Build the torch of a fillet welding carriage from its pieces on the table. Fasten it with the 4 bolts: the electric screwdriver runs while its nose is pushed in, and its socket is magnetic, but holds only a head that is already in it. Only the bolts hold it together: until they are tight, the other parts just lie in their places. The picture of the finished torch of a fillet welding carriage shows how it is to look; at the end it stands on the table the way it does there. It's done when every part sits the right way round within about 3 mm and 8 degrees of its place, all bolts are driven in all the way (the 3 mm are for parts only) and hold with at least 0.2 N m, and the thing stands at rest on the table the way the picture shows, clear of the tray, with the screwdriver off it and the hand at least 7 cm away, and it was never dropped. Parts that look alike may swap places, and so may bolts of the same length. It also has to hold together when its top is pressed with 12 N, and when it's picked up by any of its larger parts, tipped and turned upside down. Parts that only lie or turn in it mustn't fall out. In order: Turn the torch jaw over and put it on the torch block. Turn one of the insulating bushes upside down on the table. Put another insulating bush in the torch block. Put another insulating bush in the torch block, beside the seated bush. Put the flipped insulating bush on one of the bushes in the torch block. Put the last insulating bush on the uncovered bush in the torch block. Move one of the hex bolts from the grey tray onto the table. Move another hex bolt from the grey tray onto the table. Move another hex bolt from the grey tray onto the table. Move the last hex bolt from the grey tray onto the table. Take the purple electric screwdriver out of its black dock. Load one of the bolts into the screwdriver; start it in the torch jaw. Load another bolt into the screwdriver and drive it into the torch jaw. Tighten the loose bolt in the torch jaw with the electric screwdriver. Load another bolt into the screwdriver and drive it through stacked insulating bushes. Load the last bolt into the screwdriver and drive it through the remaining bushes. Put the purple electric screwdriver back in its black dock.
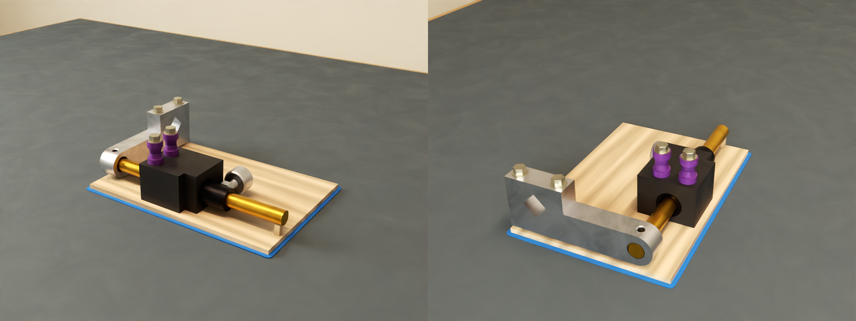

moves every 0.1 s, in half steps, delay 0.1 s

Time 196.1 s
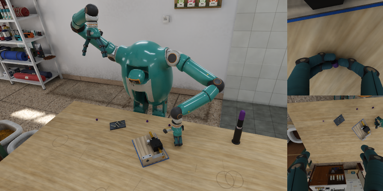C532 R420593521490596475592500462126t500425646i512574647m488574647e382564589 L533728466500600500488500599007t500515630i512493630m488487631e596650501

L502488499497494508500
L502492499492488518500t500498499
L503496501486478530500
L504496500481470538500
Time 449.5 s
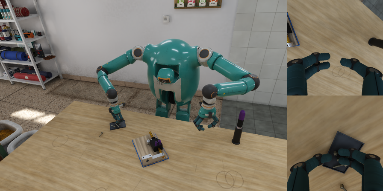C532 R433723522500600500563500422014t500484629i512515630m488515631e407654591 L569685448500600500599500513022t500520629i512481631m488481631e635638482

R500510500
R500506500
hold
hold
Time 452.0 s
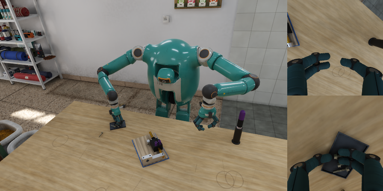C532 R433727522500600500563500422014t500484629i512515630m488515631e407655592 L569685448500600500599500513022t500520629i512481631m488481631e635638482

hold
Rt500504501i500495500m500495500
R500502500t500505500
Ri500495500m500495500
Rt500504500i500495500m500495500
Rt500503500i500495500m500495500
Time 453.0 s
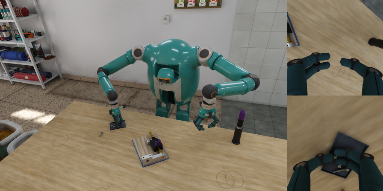C532 R433727522500600500563500422002t500488629i512507630m488508631e407655592 L569685448500600500599500513022t500520629i512481631m488481631e635638482

Rt500503499i500499500m500498499
hold
hold
hold
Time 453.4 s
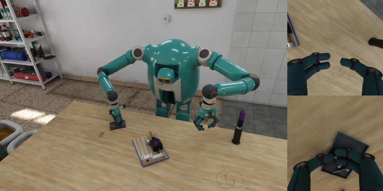C532 R433727522500600500563500422001t500490629i512507630m488508630e407656592 L569685448500600500599500513022t500520629i512481631m488481631e635638482

hold
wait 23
R500494500
R502486499
R501478497500504500500
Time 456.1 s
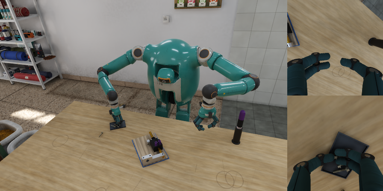C532 R433727523500600500563500422001t500490629i512507630m488508631e407655592 L569685448500600500599500513022t500520629i512481631m488481631e635638482

R498474494502510499500
R497480486502520499500
R495492476500534500500
R494500466500546500500
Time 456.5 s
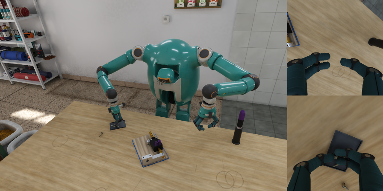C532 R433722521500600500556500417001t500490629i512507630m488508631e407654590 L569685448500600500599500513022t500520629i512481631m488481631e635638482

R494504459500556500500
R492504456500562500500
R490504454500562500500
R490502454498562501500
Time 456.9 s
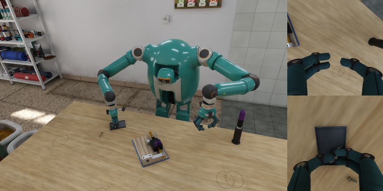C532 R432722512501600500518500402001t500490629i512507630m488508631e410659584 L569685448500600500599500513022t500520629i512481631m488481631e635638482

R491502458500564500500
R492500456500564500500
R494502453500562500500
R492502456499558503500
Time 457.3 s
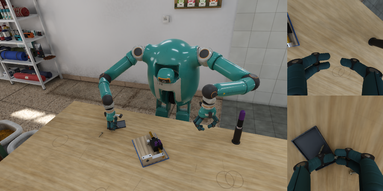C532 R429723503501600500470501405001t500490629i512507630m488508631e414663576 L569685448500600500599500513022t500520629i512481631m488481631e635638482

R494502464499550503500
R496506474500538500500
R498514486500524500500
R499518492498512501500
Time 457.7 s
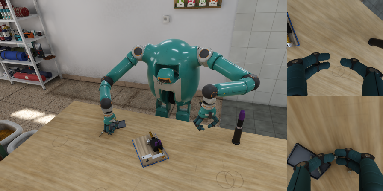C532 R428724494501600500437501423001t500490629i512507630m488508631e418665568 L569685448500600500599500513022t500520629i512481631m488481631e635638482

R499518498
R500514500
R500506500500500500500
hold
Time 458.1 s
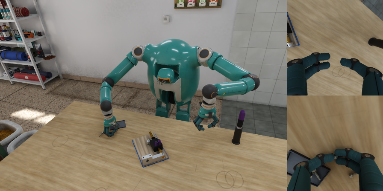C532 R428727493501600499433500426001t500490629i512507630m488508631e419667568 L569685448500600500599500513022t500520629i512481631m488481631e635638482

hold
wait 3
Rt500502500
R500502500
R502504499
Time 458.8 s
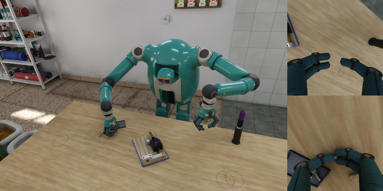C532 R428727493501600499432500426000t500490630i512507630m488508631e419667568 L569685448500600500599500513022t500520629i512481631m488481631e635638482

R504506498t500502499m500497499
R502506499i500499500
R501506502
R500500500
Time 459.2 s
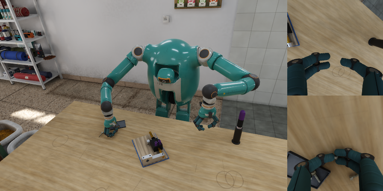C532 R428728493500600499432500426000t500491629i512506630m488508631e420667568 L569685448500600500599500513022t500520629i512481631m488481631e635638482

hold
Rm500497498
hold
hold
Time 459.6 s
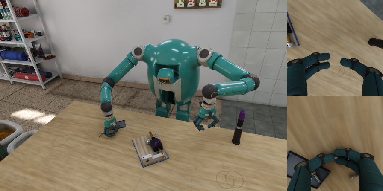C532 R428728493500600499432500426000t500491629i512506630m488508631e420667568 L569685448500600500599500513022t500520629i512481631m488481631e635638482

hold
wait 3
R501500502t500501500m500499500
Rt500499500i500501500m500501500
Rt500498500i500502500m500502500
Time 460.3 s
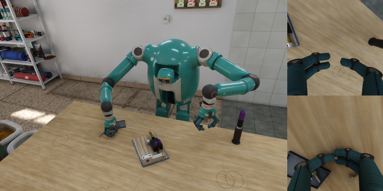C532 R428728493500600499432500426000t500490629i512506630m488508631e419667568 L569685448500600500599500513022t500520629i512481631m488481631e635638482

Rt500496500i500504500m500504500
Rt500495500i500505500m500505500
Rt500494500i500508500m500507500
hold
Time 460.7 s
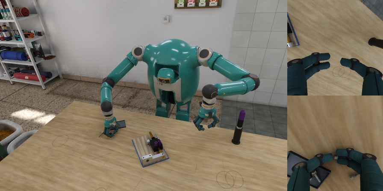C532 R428728493501600499432500426010t500485629i512512630m488513631e419667568 L569685448500600500599500513022t500520629i512481631m488481631e635638482

hold
hold
Ri500501500
hold
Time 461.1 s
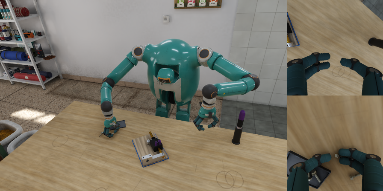C532 R428728493501600500432500426016t500483629i512516630m488516631e419667568 L569685448500600500599500513022t500520629i512481631m488481631e635638482

hold
hold
hold
hold
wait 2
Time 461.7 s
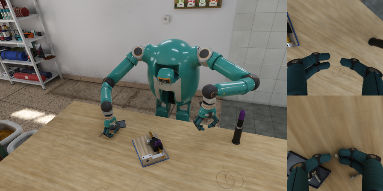C532 R428728493501600499432500426017t500482629i512516630m488516631e419667568 L569685448500600500599500513022t500520629i512481631m488481631e635638482

hold
hold
hold
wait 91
R500498500
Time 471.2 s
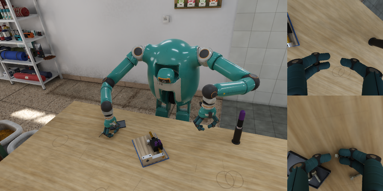C532 R428728493501600499432500426017t500482629i512516630m488516631e419667568 L569685448500600500599500513022t500520629i512481631m488481631e635638482

R500492500
R500482500
R500474504500496500500
R500468511500492500500
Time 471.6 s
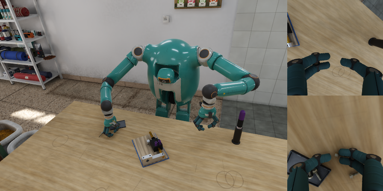C532 R428726493500600499432500426017t500483629i512516630m488516631e419667568 L569685448500600500599500513022t500520629i512481631m488481631e635638482

R501460523500484500500
R501452539500476500500
R501444549502468499500
R499436556502464499500
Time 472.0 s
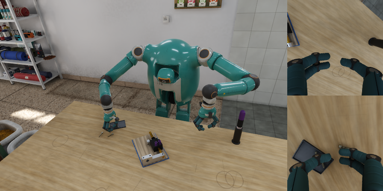C532 R429716500500600499444499417017t500483629i512516630m488516631e413661575 L569685448500600500599500513022t500520629i512481631m488481631e635638482

R498434559502462499500
R498434559502462499500
R500434558500462500500
R500436558500464500500e468430548
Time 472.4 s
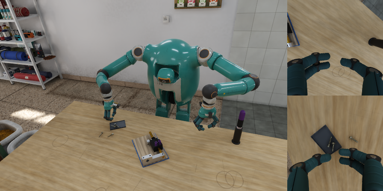C532 R428703511500600500467500406017t500483629i512516630m488516631e408655583 L569685448500600500599500513022t500520629i512481631m488481631e635638482

R500444552502468499500
R500454541502474499500
R500468526502482499500
R500482515502490499500
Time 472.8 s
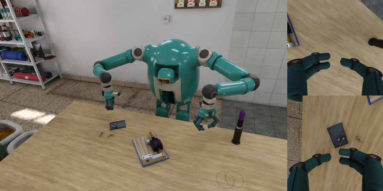C532 R429690523500600499493499400017t500483629i512516630m488516631e403641593 L569685448500600500599500513022t500520629i512481631m488481631e635638482

hold
hold
R500500500500500500500
hold
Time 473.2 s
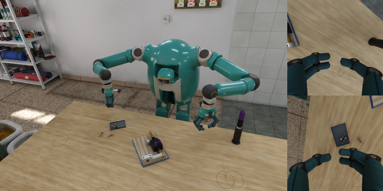C532 R429688525500600500496500400017t500483629i512516630m488516631e402640594 L569685448500600500599500513022t500520629i512481631m488481631e635638482

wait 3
B501499500
B502494500
B504488500
R496502500 B507481500
B510476500
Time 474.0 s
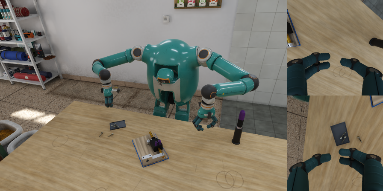C532 R426688525500600500496500400017t500483629i512516630m488516631e400640594 L567685448500600500599500513022t500520629i512481631m488481631e632638482

B512471500
B512469500
B513467500
B513467500
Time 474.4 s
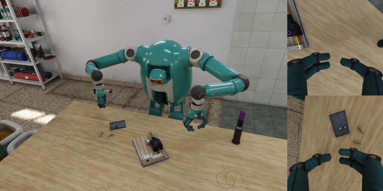C532 R413688525500600500496500400017t500483629i512516630m488516631e387640594 L554685448500600500599500513022t500520629i512481631m488481631e619638482

B513468500
B512470500
B510474500
B508479500
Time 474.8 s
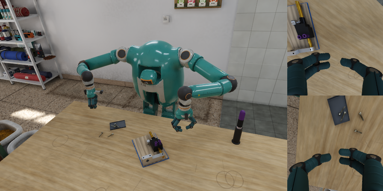C532 R397688525500600500496500400017t500483629i512516630m488516631e371640594 L538685448500600500599500513022t500520629i512481631m488481631e604638482

B506485500
B503491500
hold
hold
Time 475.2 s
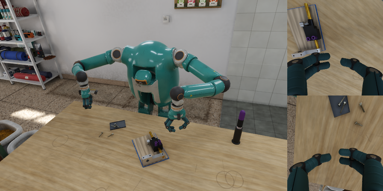C532 R389688525500600500496500400017t500483629i512516630m488516631e364640594 L530685448500600500599500513022t500520629i512481631m488481631e596638483

hold
hold
hold
hold
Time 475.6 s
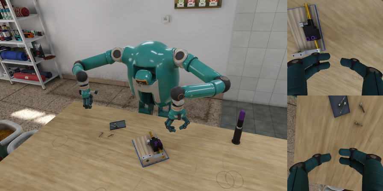C532 R390688525500600500496500400017t500483629i512516630m488516631e364640594 L531685449500600500599500513022t500520629i512481631m488481631e596638483

hold
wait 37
Rt500501500i500499500m500499499
R504502498500498500500t500502499m500498499
R511506495500494500500t500504498i500497499m500496498
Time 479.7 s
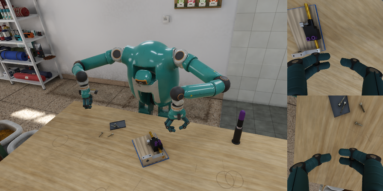C532 R390688525500600500496500400016t500483629i512516630m488516631e364640594 L531685449500600500599500513022t500520629i512481631m488481631e596638483

R523516493500486500500t500505497i500497498m500496498
R536526487500476500500t500500501i500500501m500500501
R550534479500466500500t500498502i500501501m500502501
R558542474500460500500
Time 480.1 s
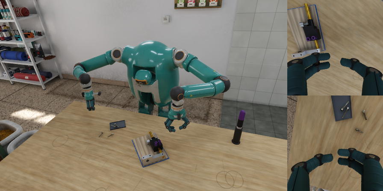C532 R396692523500600500510500400011t500486628i512514630m488513630e365644591 L531685449500600500599500513022t500520629i512481631m488481631e596638483

R566546471500456500500
R568546472500456500500
R567548473500456500500
R562550472499456498500
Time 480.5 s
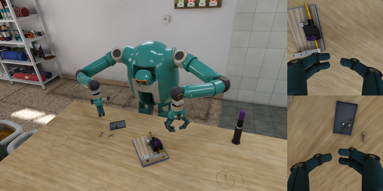C532 R410703517500600500542501409014t500484630i512515630m488515630e369653580 L531685448500600500599500513022t500520629i512481631m488481631e596638483

R557544474499460498500
R548538480500468500500
R531532485498478501500
R518528491498486501500
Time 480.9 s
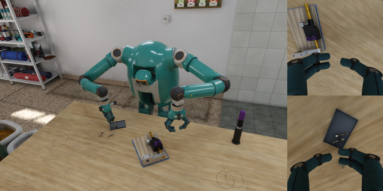C532 R422713511499600500566500425014t500484630i512515630m488515630e376661569 L531685448500600500599500513022t500520629i512481631m488481631e596638483

R509522496500494500500
R503516501
R501510502
hold
